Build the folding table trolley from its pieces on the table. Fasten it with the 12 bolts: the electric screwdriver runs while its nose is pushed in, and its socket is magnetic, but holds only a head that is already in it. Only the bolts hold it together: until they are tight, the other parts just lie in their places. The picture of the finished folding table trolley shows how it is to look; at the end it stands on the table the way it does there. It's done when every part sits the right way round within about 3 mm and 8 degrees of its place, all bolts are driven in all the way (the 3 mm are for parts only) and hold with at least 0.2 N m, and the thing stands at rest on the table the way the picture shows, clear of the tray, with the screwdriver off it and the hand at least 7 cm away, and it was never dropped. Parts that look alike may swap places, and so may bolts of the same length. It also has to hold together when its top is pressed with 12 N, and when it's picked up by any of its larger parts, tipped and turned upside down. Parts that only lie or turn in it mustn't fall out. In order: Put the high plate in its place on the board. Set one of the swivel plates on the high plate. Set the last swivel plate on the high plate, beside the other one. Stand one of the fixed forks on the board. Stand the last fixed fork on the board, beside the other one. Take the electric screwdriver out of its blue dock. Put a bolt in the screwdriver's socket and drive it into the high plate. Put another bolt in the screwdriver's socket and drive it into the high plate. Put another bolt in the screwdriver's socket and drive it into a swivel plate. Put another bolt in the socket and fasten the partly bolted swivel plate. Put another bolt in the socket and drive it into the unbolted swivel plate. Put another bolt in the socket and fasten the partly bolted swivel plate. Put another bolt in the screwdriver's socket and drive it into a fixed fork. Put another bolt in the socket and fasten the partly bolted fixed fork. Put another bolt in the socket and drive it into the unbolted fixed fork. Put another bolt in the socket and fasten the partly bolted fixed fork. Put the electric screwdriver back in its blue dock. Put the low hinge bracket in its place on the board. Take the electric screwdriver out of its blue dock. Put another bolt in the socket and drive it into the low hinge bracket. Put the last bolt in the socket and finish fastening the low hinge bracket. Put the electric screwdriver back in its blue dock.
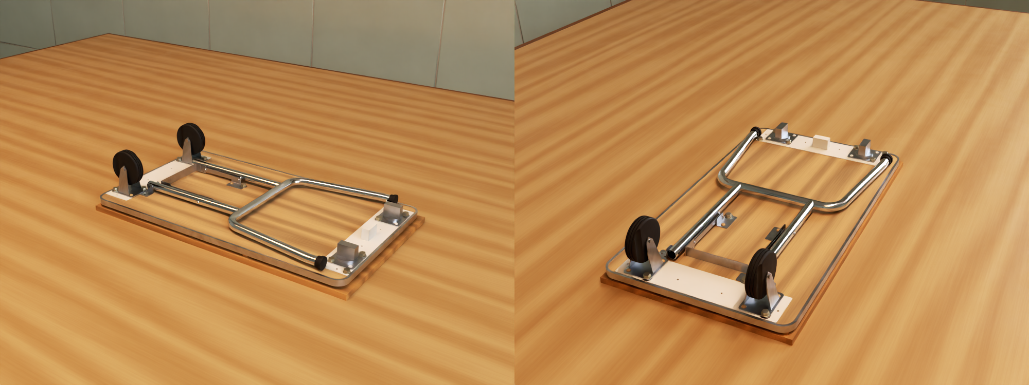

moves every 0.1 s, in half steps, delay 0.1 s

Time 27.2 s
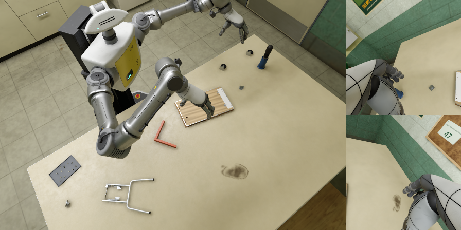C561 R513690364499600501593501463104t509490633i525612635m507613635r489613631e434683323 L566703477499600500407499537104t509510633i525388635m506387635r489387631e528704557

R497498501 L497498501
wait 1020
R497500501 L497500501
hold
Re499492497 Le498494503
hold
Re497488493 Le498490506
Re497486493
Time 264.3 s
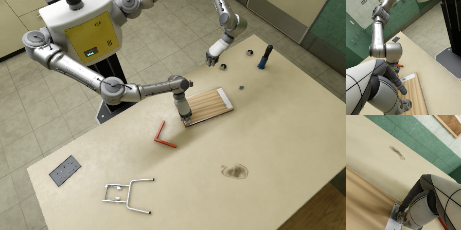C561 R505773394502600493533493406000t517541633i518558635m507549568r489547560e420693389 L540723452501600500582499558004t516464634i517434635m507453580r489457571e523646536

Rt504506499
Rt504506499
Rt504506498
Rt504506498
Rt504506498
Rt504506498
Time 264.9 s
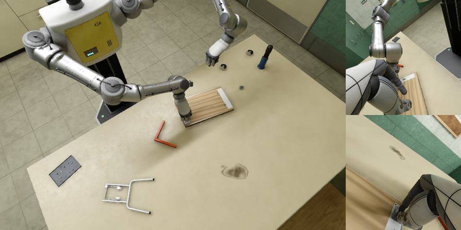C561 R505773394502600493533493406000t517541633i518558635m507549568r489547560e420693389 L540723452501600500582499558004t516464634i517434635m507453580r489457571e523646536

Rt504506498
Rt504506498
Rt504506498
Rt504506499
Rt504506499
Rt504506498
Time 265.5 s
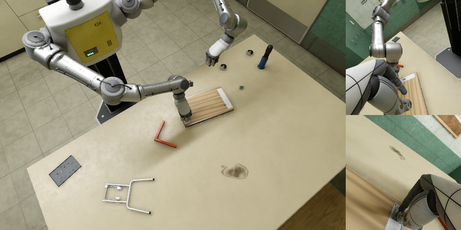C561 R505773394502600493533493406000t517541633i518558635m507549568r489547560e420693389 L540723452501600500582499558004t516464634i517434635m507453580r489457571e523646536

Rt504507498
Rt504506498
Rt504506498
Rt504506498
Rt504506498
Rt504506498
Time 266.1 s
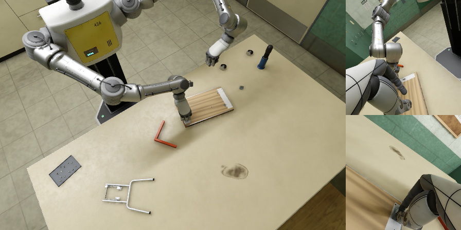C561 R505773394502600493533493406000t517541633i518558635m507549568r489547560e420693389 L540723452501600500582499558004t516464634i517434635m507453580r489457571e523646536

Rt504506498
Rt504506498
Rt504506499
Rt504506499
Rt504506498
Rt504507498
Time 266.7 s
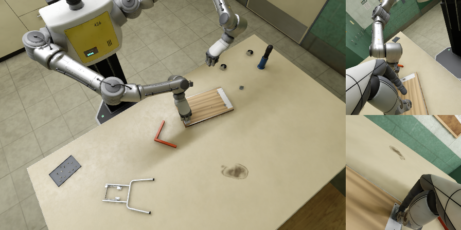C561 R505773394502600493533493406000t517541634i518558635m507549568r489547560e420693389 L540723452501600500582499558004t516464634i517434635m507453580r489457571e523646536

Rt504506498
Rt504506498
Rt504506498
Rt504506498
Rt504506498
Rt504506498
Rt504506498
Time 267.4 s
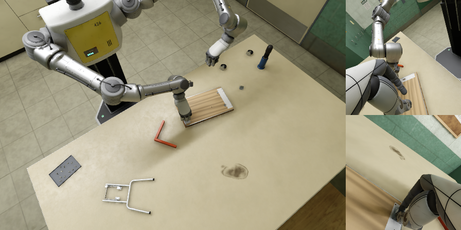C561 R505773394502600493533493406000t517541633i518558635m507549568r489547560e420693389 L540723452501600500582499558004t516464634i517434635m507453580r489457571e523646536

Rt504506499
Rt504506499
Rt504506498
Rt504507498
Rt504506498
R497498501501500498500t504506498
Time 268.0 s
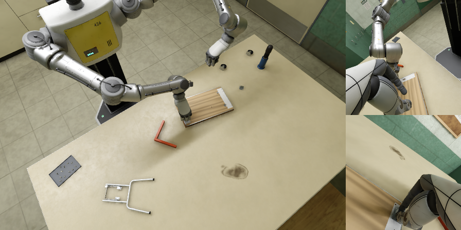C561 R505773394502600493533493406000t517541633i518558635m507549568r489547560e420693389 L540723452501600500582499558004t516464634i517434635m507453580r489457571e523646536

R497498501502502497500t504506498
Rt504506498
Rt504506498
Rt504506498
Rt504506498
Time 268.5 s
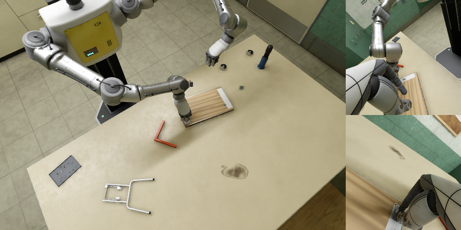C561 R505773394503600494532493406000t517541633i518558635m507549568r489547560e420693388 L540723452501600500582499558004t516464634i517434635m507453580r489457571e523646536

Rt504506499
Rt504506499
Rt504507498
Rt504507498
Rt504507498
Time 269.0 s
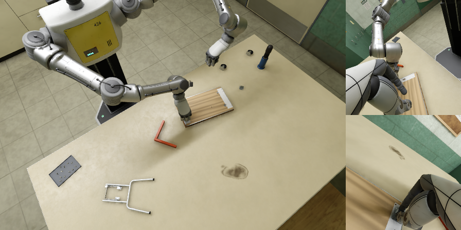C561 R505773394503600494532493406000t517541634i518557635m507549568r489547560e420693388 L540723452501600500582499558004t516464634i517434635m507453580r489457571e523646535

Rt500506498i501493498
Rt500505499
Rt500505499
Rt500506498
Rt500506498i501493497
Rt500506498
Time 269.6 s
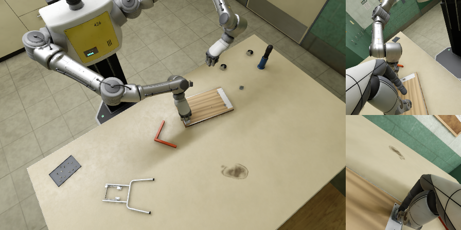C561 R505773394503600494532493406000t517542634i518556635m507549568r489547560e420693388 L540723452501600500582499558004t516464634i517434635m507453580r489457571e523646535

Rt500506498
Rt500506498i501493498
Rt500506498
Rt500506498
Rt500507498
Rt500507498
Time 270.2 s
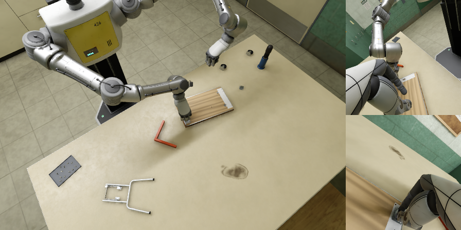C561 R505773394503600494532493406000t517542634i518555635m507549568r489547560e420693388 L540723452501600500582499558004t516464634i517434635m507453580r489457571e523646535

Rt500507498
Rt500506498
Rt500506498
Rt500506498
Rt500507498
Rt500507498
Rt500506498
Rt500506498
Rt500506498
Rt500506498
Rt500506498
Rt500506498
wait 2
Rt500506498
Rt500503499i500497499
Rt500499500i500501500
hold
Rt500499500i500501500
Rt500499500i500501500
Rt500498500i500502500
Rt499495500i499506500m500500502r500499502
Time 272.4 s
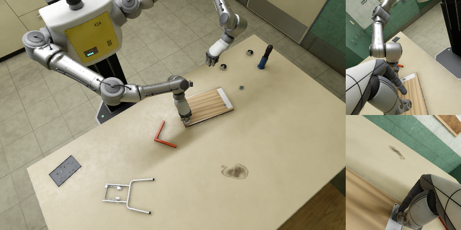C561 R505773394503600494532493406000t517540634i518557636m507549568r489547560e420693388 L540723452501600500582499558004t516464634i517434635m507453580r489457571e523646535

Rt499494500i499509500r500499505
Rm500498508r500497507
Rm500499506r500498507
Rm500500504r500499505
Rm499500502r500500504
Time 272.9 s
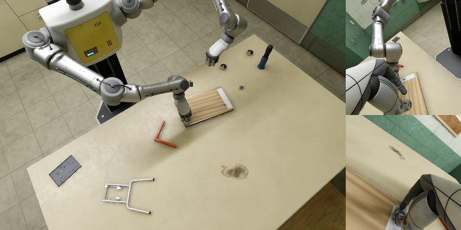C561 R505773394503600494532493406007t516534634i517566635m507547574r489544567e420693388 L540723452501600500582499558004t516464634i517434635m507453580r489457571e523646536

Rm499500502
Rm500500502
R496494500m500500502
R496492500m500500502
R497486501m500500502
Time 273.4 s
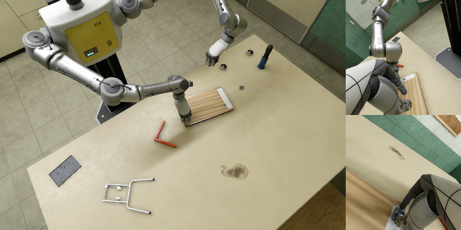C561 R505773394503600494532493406007t516534634i517567635m507547577r489544571e420693388 L540723452501600500582499558004t516464634i517434635m507453580r489457571e523646536

R496480502m500500502
R496474502
R496472502m500500501
R496478502
R496488500
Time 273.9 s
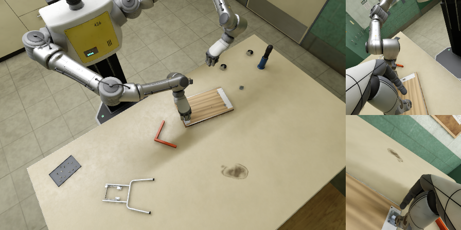C561 R505767394503600494532493406007t516534634i517567635m507547580r489544571e420690386 L540723452501600500582499558004t516464634i517434635m507453580r489457571e523646536

hold
hold
hold
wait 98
R496486500 L503508502503498502500t499504500i499497500
R493466500 L516526501510494506500
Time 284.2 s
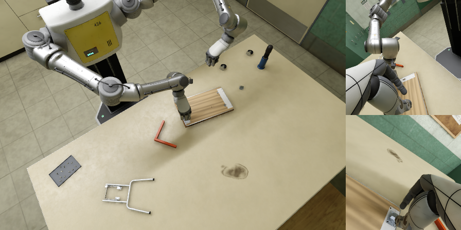C561 R504766394503600494532493406007t516534634i517567635m507547580r489544571e420689386 L540724452501600501581499558004t516464634i517434635m507453580r489457571e523646536

R482450491502498501500 L529546499519484515500
R463444476502494501500 L539562499528470523500t500501500i500499500
R444444462502492501500 L546570499531458529500
R431450451503492502500 L549574501527452529500
R426456448503492502500e440472423 L546574506520450525500
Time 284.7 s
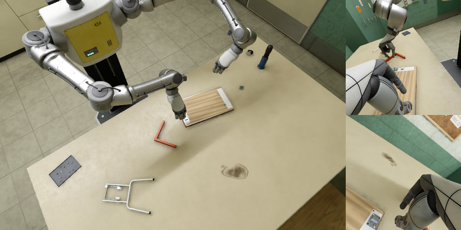C561 R496753388504600495537494407007t516534634i517567635m507547580r489544571e414681374 L550739452477595519564500577009t516468634i516431635m507453580r489457571e528657523

R425462447502492504500 L541570510512452515500e508552465
R421468445501494503500 L536560511506460506500
R421472442501494503500 L531550508502468501500
R419478441502494504500e419484441 L523546505500478500500
R419478441503494502500 L519536503499486497500
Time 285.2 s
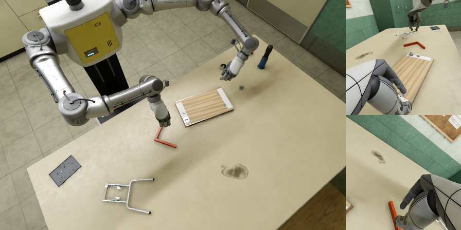C561 R475744373503600496543495410007t516534634i517567635m507547580r489544571e395672354 L560756454459590515532499595009t516468634i516431635m507453580r489457571e530670516

R419478441503494502500 L513524501
R421478442502494504500 L503506502499498497500
R421478442501494503500
R420476444502494501500
R421476445502494501500 L497498501
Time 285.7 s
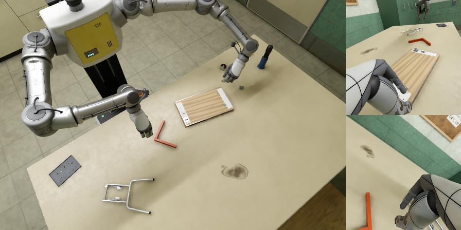C561 R454738357502600498549497413007t516534634i517567635m507547580r489544571e370665341 L563761454459590513527499596009t516468634i516431635m507453580r489457571e530675514

R421476445501494503500
R421476445501494503500
R421478445503494502500
R422478443
R423478442502496501500
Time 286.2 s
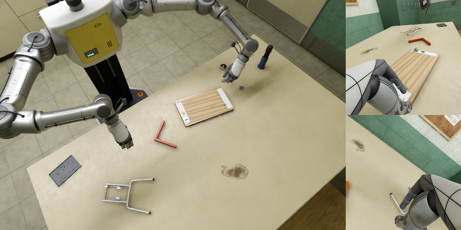C561 R433732342501600499553499416007t516534634i517567635m507547580r489544571e342658337 L563761454459591513527499596009t516468634i516431635m507453580r489457571e530675514

R423478442502494501500
R422476443
R426474448500496500500
R433476452500496500500
R440480457
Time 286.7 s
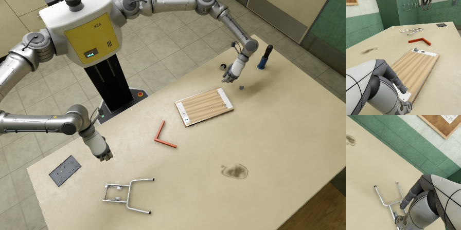C561 R413726327500600500557500418007t516534634i517567635m507547580r489544571e316652340 L563761454460591513527499596009t516468634i516431635m507453580r489457571e530675514

R448484462502498501500
R456486469
R463488476
R473490483
hold
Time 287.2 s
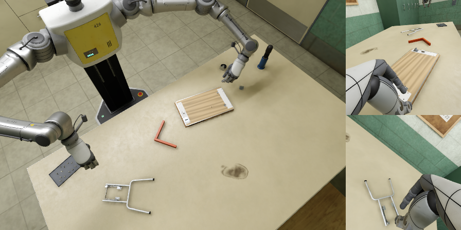C561 R401722318499600501558501419007t516534634i517567635m507547580r489544571e303649345 L563761454460591513527499596009t516468634i516431635m507453580r489457571e530675514

R496498500
hold
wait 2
B504504500
B512514500
B522526499
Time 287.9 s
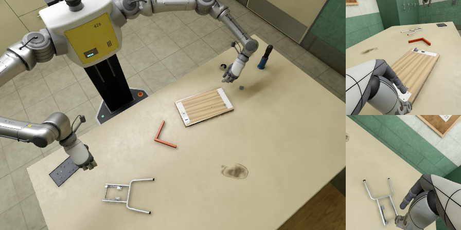C561 R401722318500600501558501419007t516534634i517567635m507547580r489544571e302648346 L563760454460591513527499596009t516468634i516431635m507453580r489457571e531675514

B530535499
B533540500
B532539500
B527532499
B519521499
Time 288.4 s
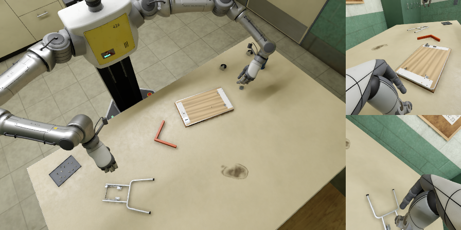C561 R426723315499600501558501419007t516534634i517567635m507547580r489544571e326648344 L588762451459590513528499596009t516468634i516431635m507453580r489457571e555675511

B508509500
hold
hold
hold
R507500500500500500500
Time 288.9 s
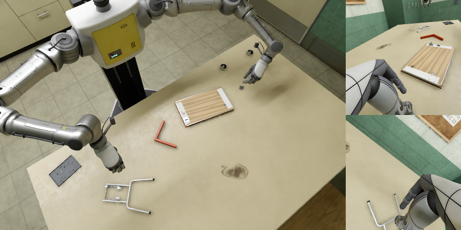C561 R431722315500600501558501418007t516534634i517567635m507547580r489544571e332648343 L593760451460591513528499596009t516468634i516431635m507453580r489457571e562675511

hold
hold
hold
hold
hold
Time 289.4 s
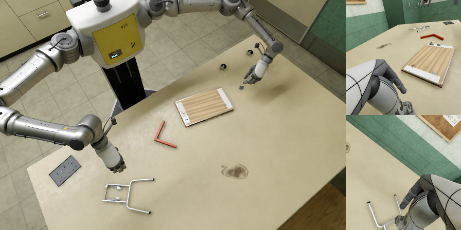C561 R432722315500600501558501418007t516534634i517567635m507547580r489544571e333648343 L594761450460591513528499596009t516468634i516431635m507453580r489457571e562675511

hold
hold
hold
hold
hold
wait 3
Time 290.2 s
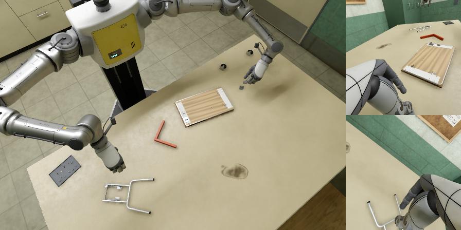C561 R432722315500600501558501418007t516534634i517567635m507547580r489544571e332648343 L594761450460591513528499596009t516468634i516431635m507453580r489457571e562675510

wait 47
L500500500
L514510497
L525520495
L526528493
L518532495500498500500
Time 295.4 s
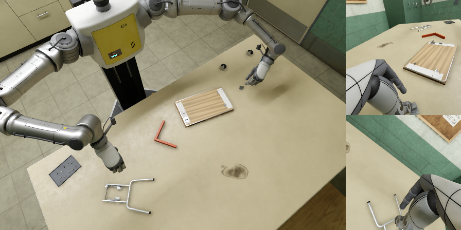C561 R432722315500600501558501418007t516534634i517567635m507547580r489544571e332648343 L598764449459591513528499596009t516468634i516431635m507453580r489457571e562679506

L503528499
L493520503
L493508503
hold
L497498501
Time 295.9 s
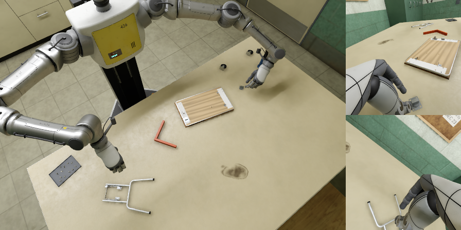C561 R432722315500600501558501418007t516534634i517567635m507547580r489544571e332648343 L599770449459590512527499596009t516468634i516431635m507453580r489457571e561686500

hold
hold
hold
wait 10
L493500503
L482508505
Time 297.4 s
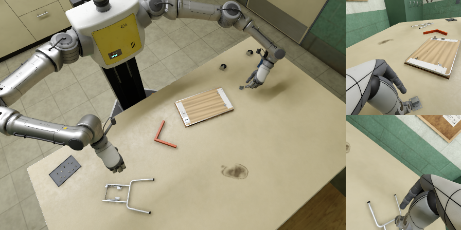C561 R432722315500600501558501418007t516534634i517567635m507547580r489544571e332648343 L599770449459590512527499596009t516468634i516431635m507453580r489457571e561686500

L474518507
L477524509
L484526506
L489522502
L493516500
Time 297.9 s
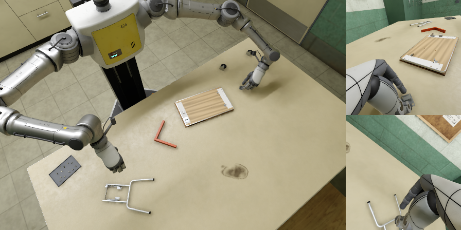C561 R432722315500600501558501418007t516534634i517567635m507547580r489544571e332648343 L595777451459590512527499596009t516468634i516431635m507453580r489457571e561688504

L496506500501500498500
hold
hold
hold
hold
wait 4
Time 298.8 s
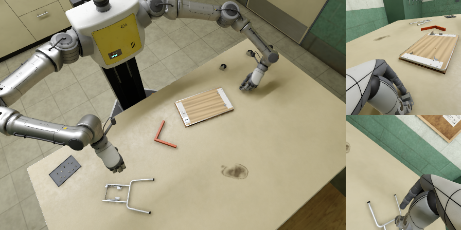C561 R432722315500600501558501418007t516534634i517567635m507547580r489544571e332648343 L594778451460591513527498596009t516468634i516431635m507453580r489457571e561688504

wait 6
Lt500499500i500501500
Lt501496500i501504500
hold
Lt500496500i500504500
Lt501497500i500504500
Lt500497500i500504500
Lt501497500i501504500
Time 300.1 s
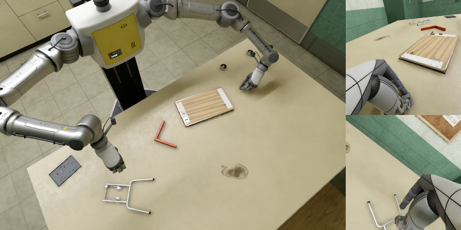C561 R432722315500600501558501418007t516534634i517567635m507547580r489544571e332648343 L594778451460591513527498596001t516463634i517437635m507453580r489457571e561688504

Lt501497500i501504500
Lt500496500i500501500
Lt500497499i500504499
Lt501491497i502510496m500500497r500499498
Lt501485494i503516493r500500497
Lt501485494i503516493m500500496r500500497
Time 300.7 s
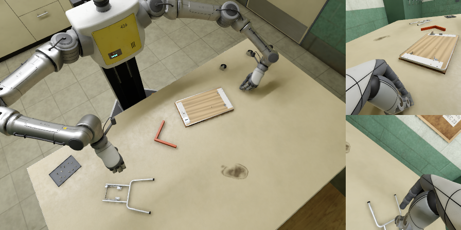C561 R432722315500600501558501418007t516534634i517567635m507547580r489544571e332648343 L594778451460591513527498596000t517460634i518440635m507453578r489456570e561688504

Lt501484495i502516494m500500497r500500497
Lt501485495m500500497r500500497
Lt501485495m500500497r500500497
Lt501485494m500500497r500499497
Lt501485494m500500497r500499497
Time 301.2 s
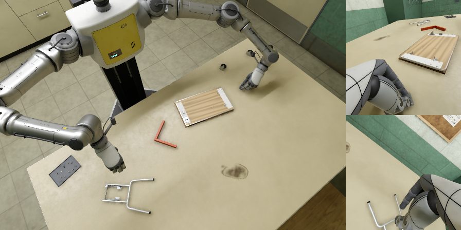C561 R432722315500600501558501418007t516534634i517567635m507547580r489544571e332648343 L594778451460591513527498596000t517459634i517441635m507453574r489457565e561688504

Lt501485494m500500497r500499497
Lt501485494m500500497
Lt501485495m500500497r500499498
Lt501485495m500499498
Lt501485495m500499498r500498499
